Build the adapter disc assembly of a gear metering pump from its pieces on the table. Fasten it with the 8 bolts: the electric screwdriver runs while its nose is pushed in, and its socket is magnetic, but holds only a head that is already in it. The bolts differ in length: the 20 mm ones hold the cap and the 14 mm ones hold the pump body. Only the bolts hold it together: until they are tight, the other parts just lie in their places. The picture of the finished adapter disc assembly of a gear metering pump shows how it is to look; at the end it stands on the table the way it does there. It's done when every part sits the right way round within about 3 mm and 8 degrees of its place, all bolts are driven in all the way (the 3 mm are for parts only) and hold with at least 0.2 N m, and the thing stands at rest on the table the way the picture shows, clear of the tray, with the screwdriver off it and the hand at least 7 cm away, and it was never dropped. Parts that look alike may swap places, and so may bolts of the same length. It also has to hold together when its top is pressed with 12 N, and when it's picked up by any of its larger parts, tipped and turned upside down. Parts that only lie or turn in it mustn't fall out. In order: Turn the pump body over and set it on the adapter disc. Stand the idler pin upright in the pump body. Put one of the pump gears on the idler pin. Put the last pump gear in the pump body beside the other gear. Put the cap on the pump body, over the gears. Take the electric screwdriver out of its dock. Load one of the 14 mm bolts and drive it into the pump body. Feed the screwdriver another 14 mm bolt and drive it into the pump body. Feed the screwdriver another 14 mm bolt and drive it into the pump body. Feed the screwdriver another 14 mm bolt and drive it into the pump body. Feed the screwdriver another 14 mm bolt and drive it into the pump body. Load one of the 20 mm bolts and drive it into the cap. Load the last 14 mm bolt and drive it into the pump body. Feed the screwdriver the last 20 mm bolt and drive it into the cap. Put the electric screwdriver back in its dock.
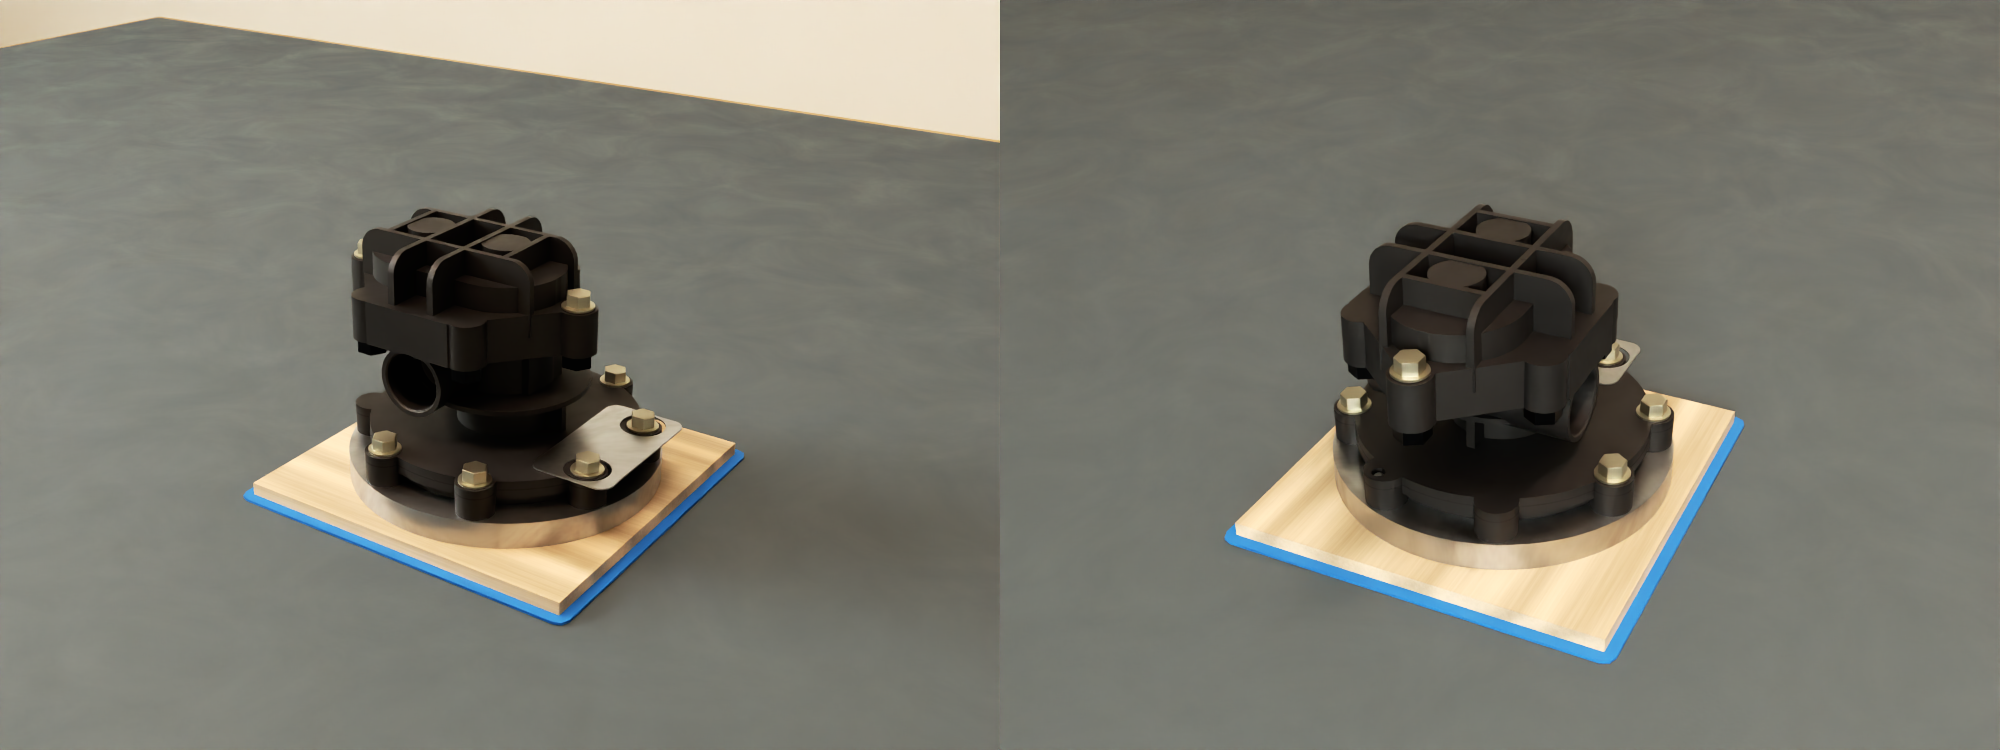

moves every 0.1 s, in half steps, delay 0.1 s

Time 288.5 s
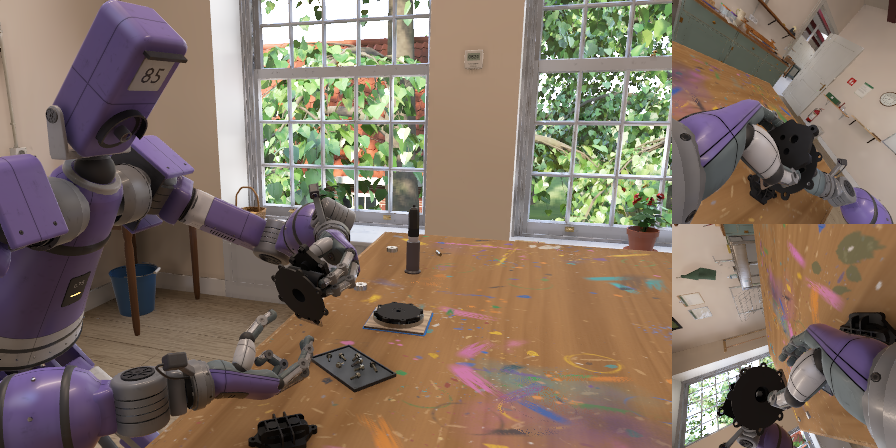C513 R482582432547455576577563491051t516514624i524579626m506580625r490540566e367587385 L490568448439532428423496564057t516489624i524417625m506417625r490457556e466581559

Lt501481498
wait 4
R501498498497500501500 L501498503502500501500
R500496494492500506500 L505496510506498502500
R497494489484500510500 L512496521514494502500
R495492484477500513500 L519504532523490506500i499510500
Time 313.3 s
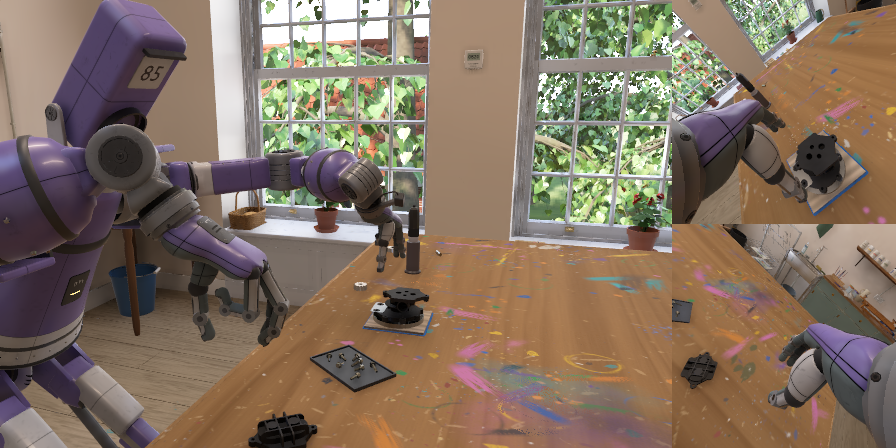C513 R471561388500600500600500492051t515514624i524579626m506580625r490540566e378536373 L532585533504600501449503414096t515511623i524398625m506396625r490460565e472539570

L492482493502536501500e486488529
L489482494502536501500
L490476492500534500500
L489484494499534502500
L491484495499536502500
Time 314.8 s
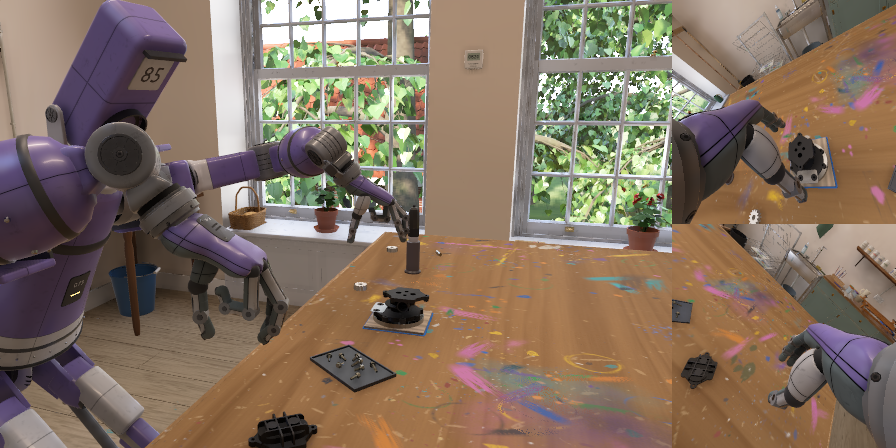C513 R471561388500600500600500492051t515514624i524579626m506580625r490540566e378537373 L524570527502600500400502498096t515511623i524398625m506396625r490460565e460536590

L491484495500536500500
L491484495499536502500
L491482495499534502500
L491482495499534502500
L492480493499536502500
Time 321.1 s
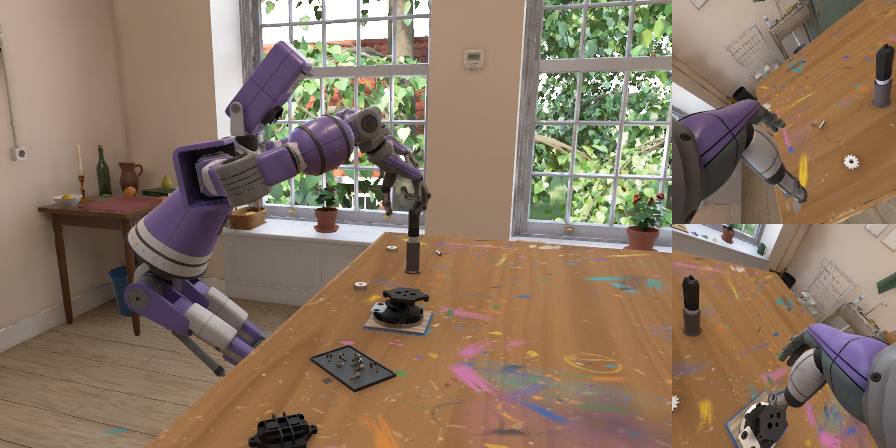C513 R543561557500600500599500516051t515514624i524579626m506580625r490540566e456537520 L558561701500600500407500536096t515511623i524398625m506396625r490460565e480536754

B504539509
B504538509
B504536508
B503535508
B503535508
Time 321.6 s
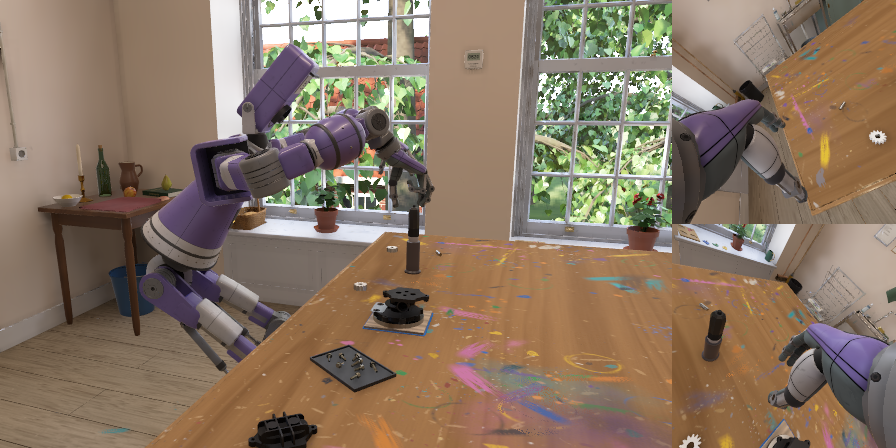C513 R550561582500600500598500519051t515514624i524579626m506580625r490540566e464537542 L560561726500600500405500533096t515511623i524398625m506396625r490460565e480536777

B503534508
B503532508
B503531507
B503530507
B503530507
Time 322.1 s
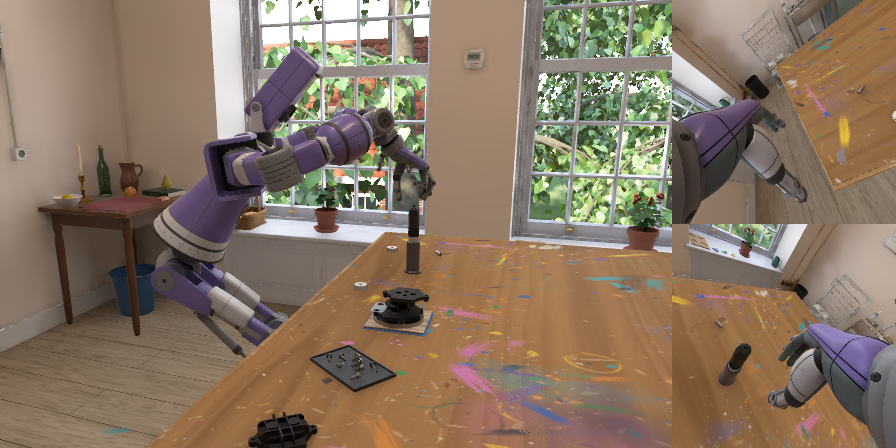C513 R555561604500600500598500522051t515514624i524579626m506580625r490540566e470537562 L561561748500600500405500530096t515511623i524398625m506396625r490460565e479536797

B503529507
B503527506
B503526506
B503525506
B502524505
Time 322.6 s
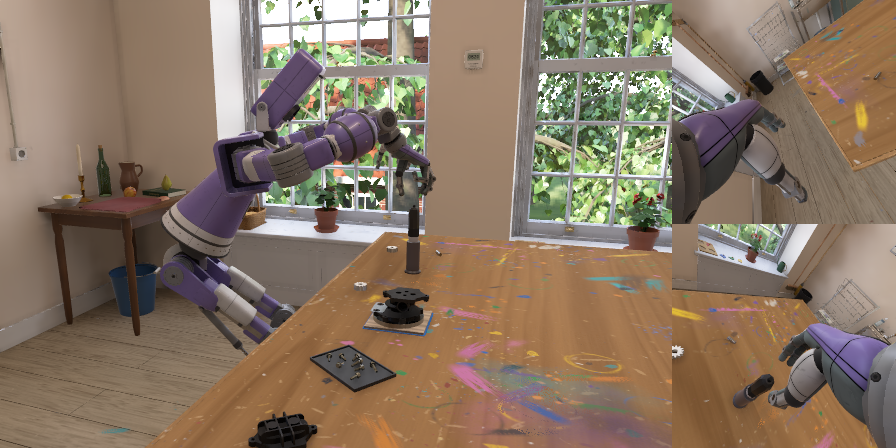C513 R559561623500600500597500524051t515514624i524579626m506580625r490540566e476537579 L561561767500600500404500527096t515511623i524398625m506396625r490460565e479536814

B502522505
B502521505
B502519504
B502518504
B502516504
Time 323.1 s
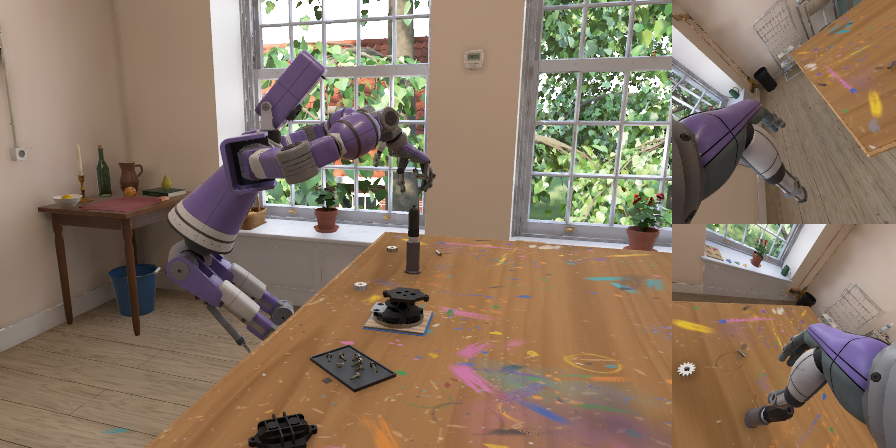C513 R562561637500600500597500526051t515514624i524579626m506580625r490540566e479537592 L561561782500600500403500526096t515511623i524398625m506396625r490460565e478536827

B501515504
B501513503
B501512502
B501510502
B501509502
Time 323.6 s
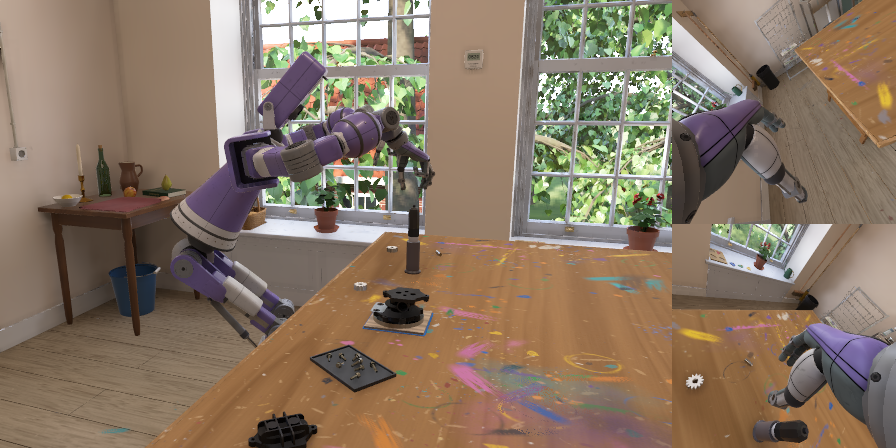C513 R563561647500600500596500527051t515514624i524579626m506580625r490540566e481537600 L561561792500600500403500524096t515511623i524398625m506396625r490460565e477536835

B501507502
B501505501
B500504501
hold
hold
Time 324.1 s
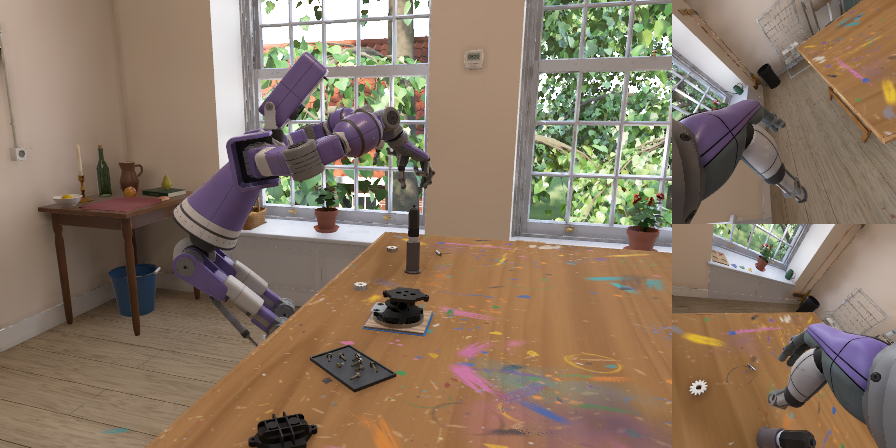C513 R564561651500600500596500528051t515514624i524579626m506580625r490540566e482537604 L561561796500600500403500524096t515511623i524398625m506396625r490460565e477536839

hold
hold
hold
hold
hold
hold
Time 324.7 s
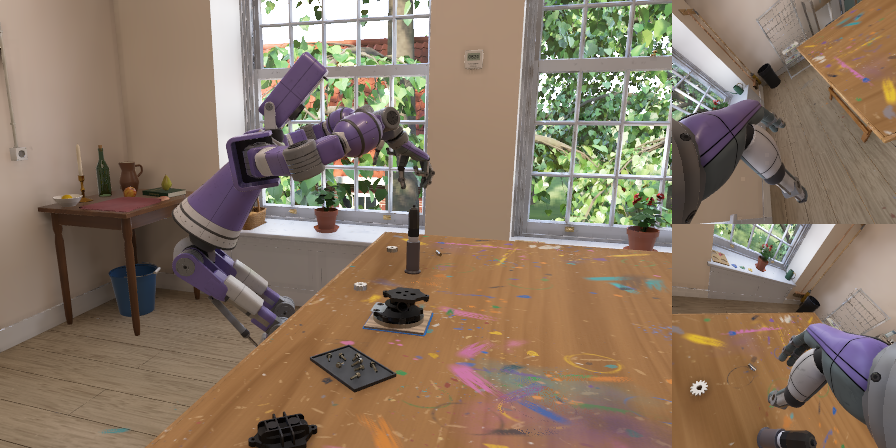C513 R564561652500600500596500528051t515514624i524579626m506580625r490540566e482537604 L561561796500600500403500524096t515511623i524398625m506396625r490460565e477536839

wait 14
Rt499499500i499502500m500498500
Rt500493501i498509501m499488495
Rt500484501i495518501m499474479
Rt500478499i494522498m500469461
Rt500481498i494517497m501477461
Rm501490472
Ri498503499
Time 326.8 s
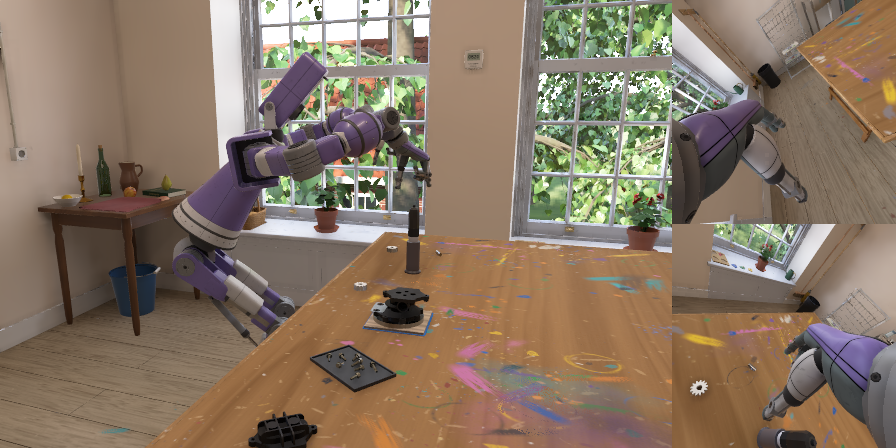C513 R564561652500600500596500528067t515492624i517602625m505546588r490540566e482537604 L561561796500600500403500524096t515511623i524398625m506396625r490460565e477536839

Rm500499494
Rm500500497
Rt500502501i500496501
R505510504496500499500t500506502i500495502
R512526508490502499500t500505501i500495501
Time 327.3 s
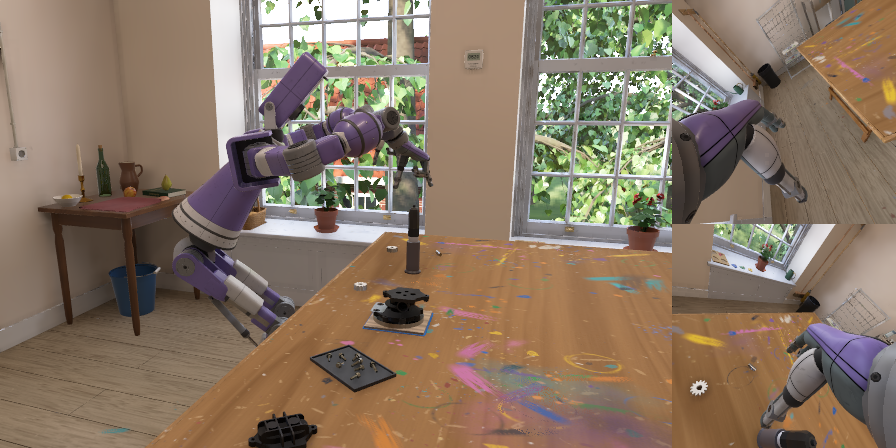C513 R564561652500600500596500528070t515489623i515603624m506543574r490540566e482537604 L561561796500600500403500524096t515511623i524398625m506396625r490460565e477536839

R523544514482504498500t500509501i500492501
R534560519476506496500t500511500i500488498
R539572523472508495500t500511497i500488494
R539576528468508494500t500510492i500489488
R539578528466508493500t500511484i500489484e555514543
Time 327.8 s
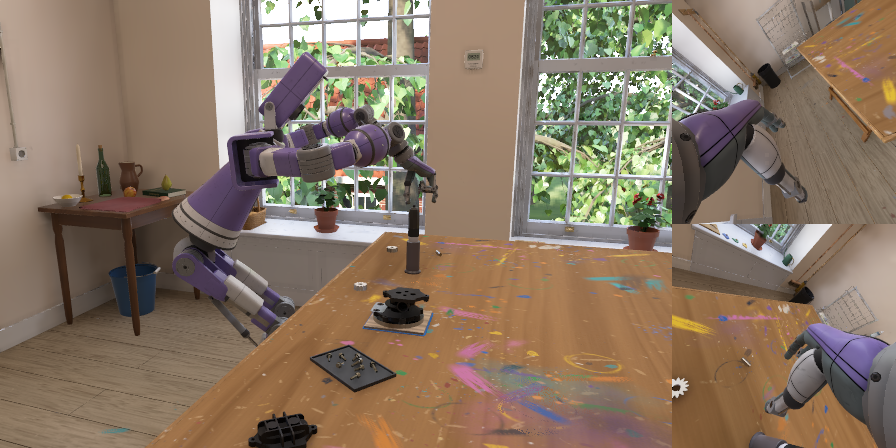C513 R572576656502598479597503523045t515505623i516586622m506543574r490540566e490539609 L561561796500600500403500524096t515511623i524398625m506396625r490460565e477536839

R539578528466508493500t501510485i501490488
R539578528467508491500t501511489i501490494
R539578528467508491500t501512496i501491499
R536578525469506492500i501495500
R532574523471506491500t500503500i500497500e542530564
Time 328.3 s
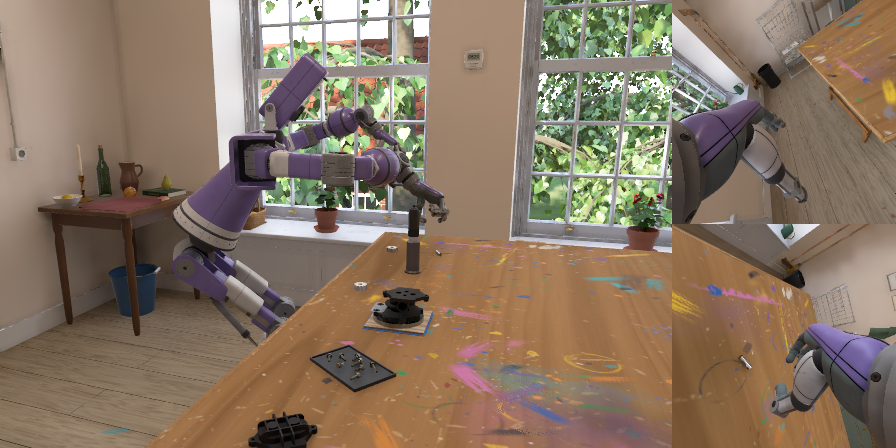C513 R583597662505587451599503515020t517522607i517570608m506543574r490540566e505545623 L561561796500600500403500524096t515511623i524398625m506396625r490460565e477537839

R528560518475506492500
R523546514481504494500
R513530506489502496500t500501500
Rt500503499i501495499m500500499r500500499
R500502500t501508497i502490496m500500497r500500497
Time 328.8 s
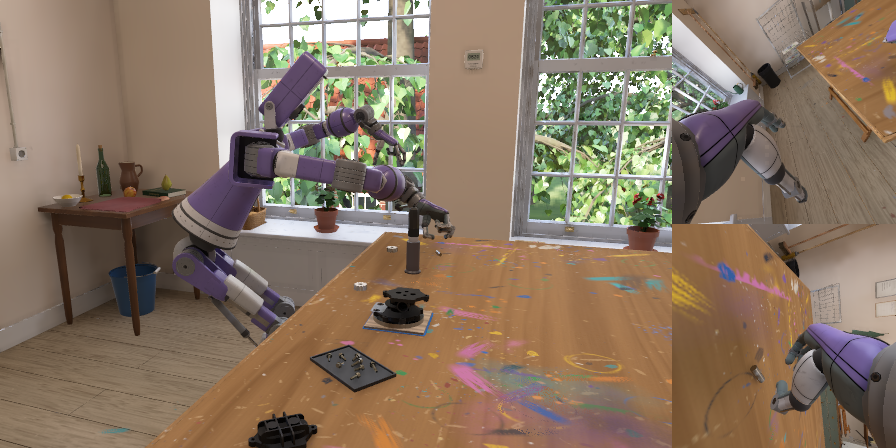C513 R589609665507577436599500510017t517524607i517569608m506543574r490540566e514552637 L561561796500600500403500524096t515511623i524398625m506396625r490460565e477536839

Rt501513495i502487494
Rt500499501i499504501m500500502r500500501
Rt500495502m500500502
Rm500500502
Rm500500501r500500501
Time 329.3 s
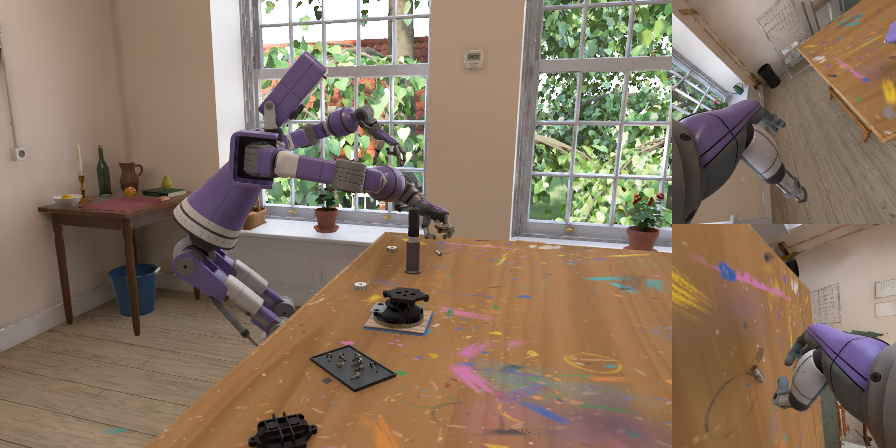C513 R589609665507577436599500510012t517528606i517567607m506543574r490540565e514552637 L561561796500600500403500524096t515511623i524398625m506396625r490460565e477536839

hold
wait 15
R499514497
R498532493500498500500
R498542493
R499546497
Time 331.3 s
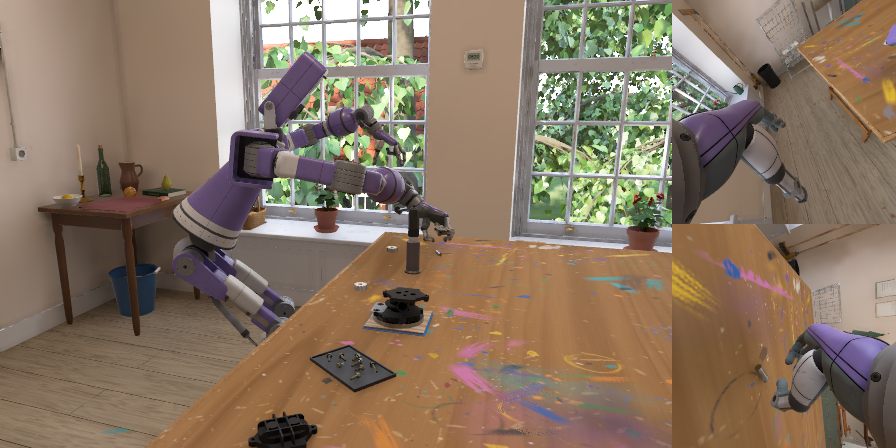C513 R588613664507577436599500511015t517526606i517568608m506543574r490540566e513554637 L561561796500600500403500524096t515511623i524398625m506396625r490460565e477536839

R499538502
R500528500e503508505
R498516499
R500504500
hold
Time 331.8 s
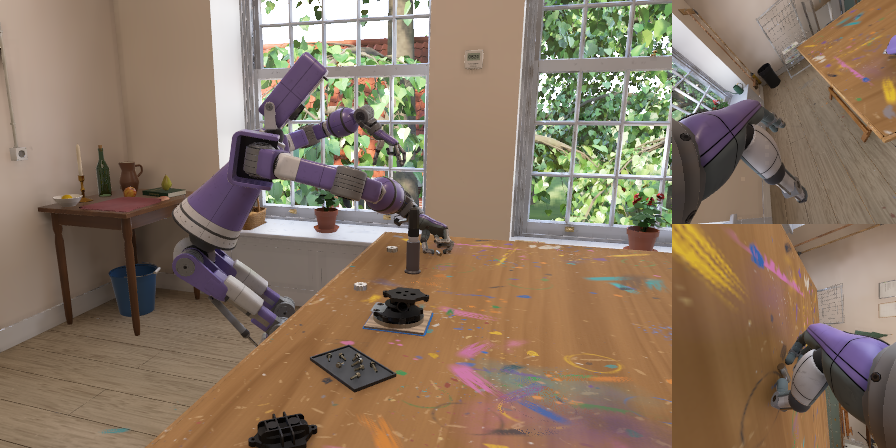C513 R588622664507577436599500511015t517526606i517568608m506543574r490540566e514558638 L561561796500600500403500524096t515511623i524398625m506396625r490460565e477536839

hold
hold
Rt500504500i500496500
Rt500505500i500495500
Rt500502500i500499500
Rt500502499i500498499m500500499r500500499
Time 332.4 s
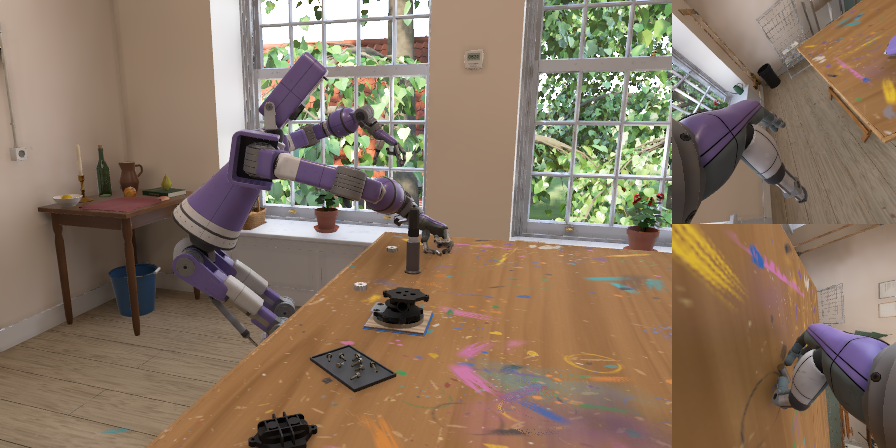C513 R588621664508577436599500511009t517530606i517565608m506543574r490540566e513558638 L561561796500600500403500524096t515511623i524398625m506396625r490460565e477536839

Rt500505498i501494497m500500497r500500497
Rt501509497i502491496
R500502500t501508497i501492497m500500497r500500497
R500504500t500497502i499503503m500500502r500500502
R500506500t500495502i499505503r500500503
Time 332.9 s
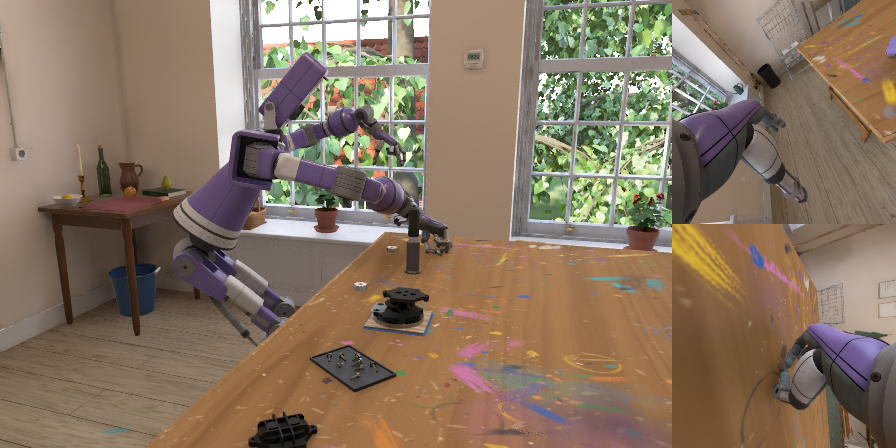C513 R588622664508577436599500511000t518536604i519559605m506543571r490540562e513558638 L561561796500600500403500524096t515511623i524398625m506396625r490460565e477536839

Rt500494503i499505503
R500504500t500497501
Rt500498501m500501501
Rt500498501
hold
Rt500503501i500496501
Rt500504500
Ri500495500
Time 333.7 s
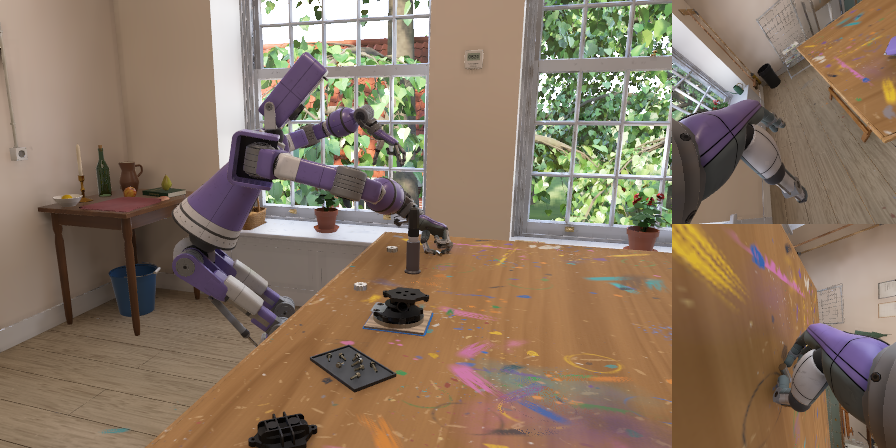C513 R588622664508577436599499511006t517532607i518562608m506544574r490540566e514558638 L561561796500600500403500524096t515511623i524398625m506396625r490460565e477536839

Rt501503500i501494500
Rt500502500
Rt500499500i500499500
Rt500501498i500497498m500500499
Rt501505496i501494496m500500497r500500497
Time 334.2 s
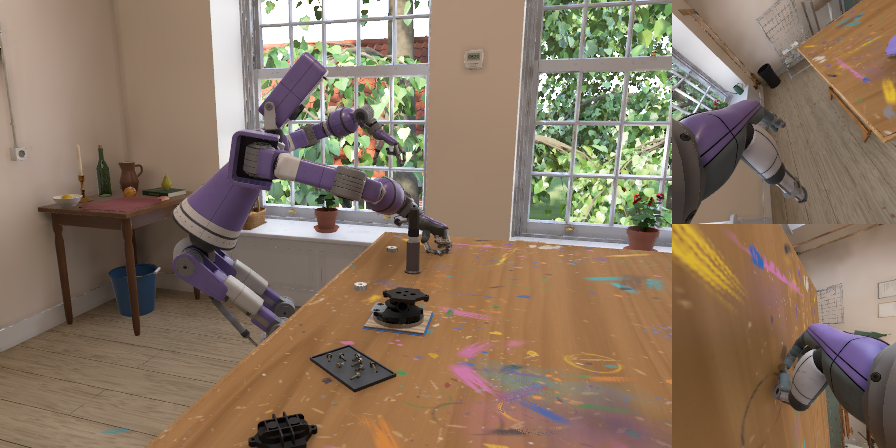C513 R588622664508577436599499511002t517534607i518558608m506544574r490540566e514558638 L561561796500600500403500524096t515511623i524398625m506396625r490460565e477536839

Rt501509495i502491495
Rt501508496m500500497r500500497
Rt501509496i502490495m500500497r500500497
Rm500500497e453636501
Rm500500497r500500497
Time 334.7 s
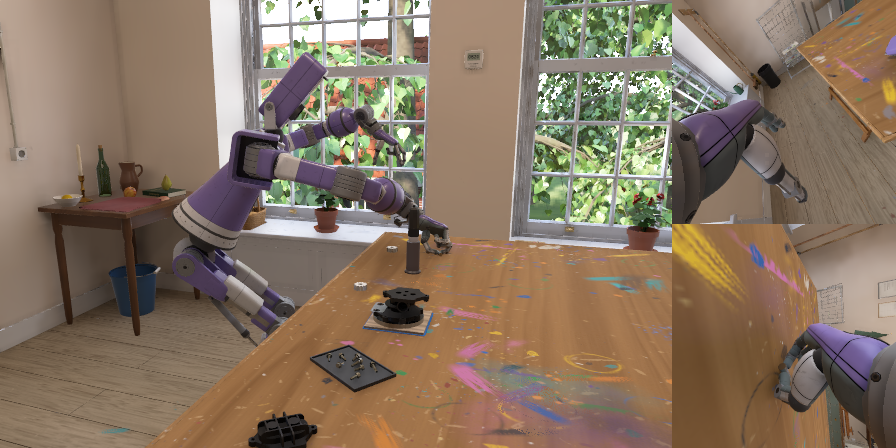C513 R589622665508577437599499512001t518535606i519558607m506544570r490541561e514558638 L561561796500600500403500524096t515511623i524398625m506396625r490460565e477536839

Rm500500497r500501497
Rm500500497
R499498496501500498500m500500497r500501497
R497488495506502496500m500500497r500501498
R499482496516506490500
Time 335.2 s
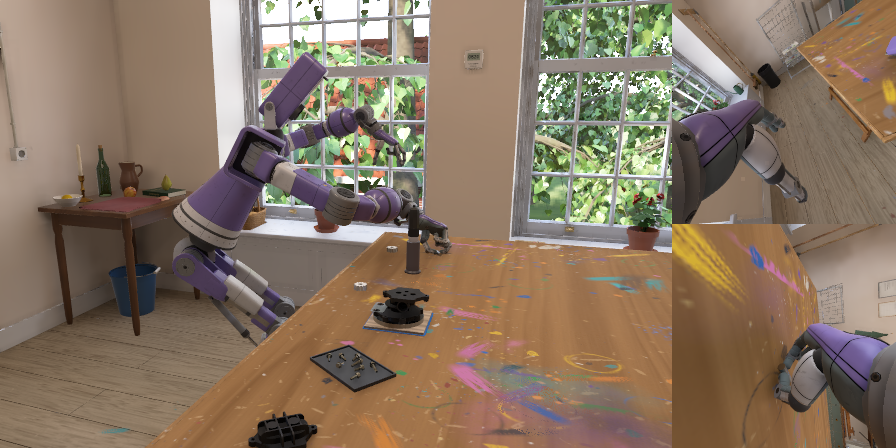C513 R588621664508578437599499511001t518535606i519557607m506544565r490542557e508575638 L561561796500600500403500524096t515511623i524398625m506396625r490460565e477536839

R499488496523508487500m500501498r500501499
R499494496528510484500
R500494494530510480500
R499494496532510481500
R500496494531512483500
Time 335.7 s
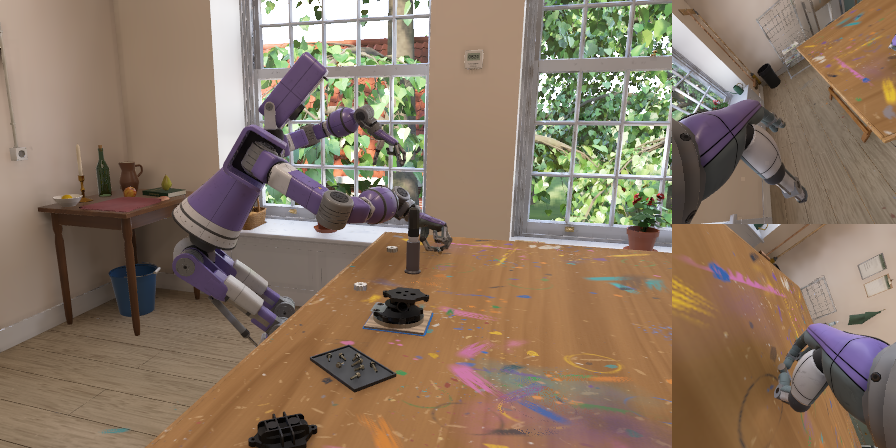C513 R588619663516589456598483501001t518535606i519557608m506545563r490543556e503577632 L561561796500600500403500524096t515511623i524398625m506396625r490460565e477536839

R500496494533512483500
R500496494533512483500e476504475
R501496492532512485500
R502498494532510487500
R500500494533512488500
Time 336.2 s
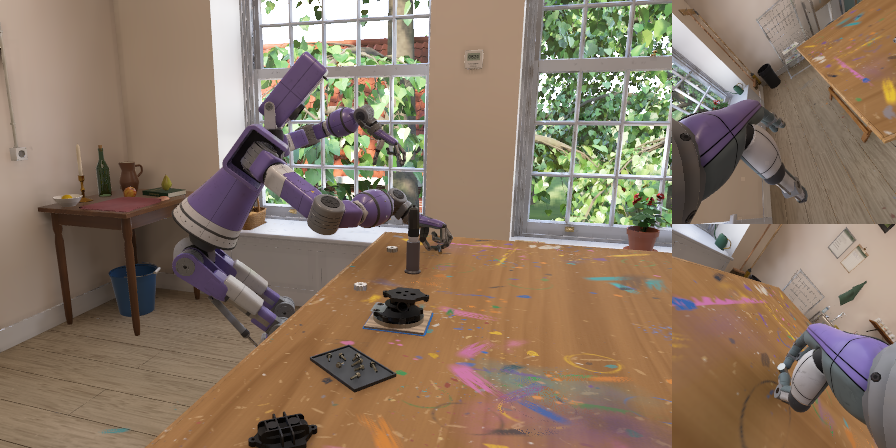C513 R589618663526595482594471483001t518535606i519557608m506545563r490543556e496579625 L561561796500600500403500524096t515511623i524398625m506396625r490460565e477536839

R497498495533512488500
R498498493533512488500
R498498493535512490500
R500498494535512490500
R500498494535512490500
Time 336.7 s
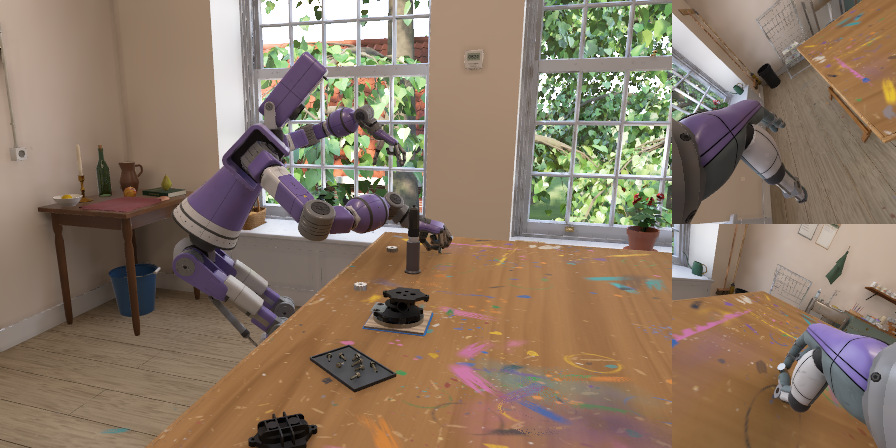C513 R589617662536593509588470462001t518535606i519557608m506545563r490543556e490582621 L561561796500600500403500524096t515511623i524398625m506396625r490460565e477536839

R500498494534510492500e479506487
R502500494536510493500
R502500494536510493500i501491495
R500500494535510495500
R500500494535510497500
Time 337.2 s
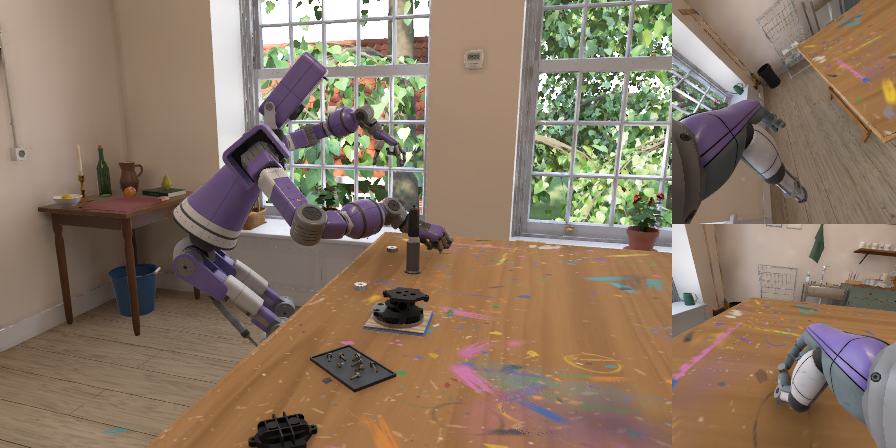C513 R589617661544583535581480445001t518535606i518557608m506545563r490543556e484585618 L561561796500600500403500524096t515511623i524398625m506396625r490460565e477536839

R499500496537510497500e484506492
R499500496535508497500
R500500494533508496500
R499506496524506497500
R499514497513504498500
